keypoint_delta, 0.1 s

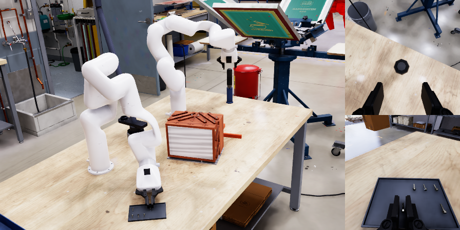R -149 879 1206, 7 47 -88, -100 0 -8, 10. L 322 637 2252, 9 87 49, 98 0 -18, 62. Camera 907, -3 39 92, 100 7 0

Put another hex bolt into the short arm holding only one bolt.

R500501500495500500505500500 L500500500
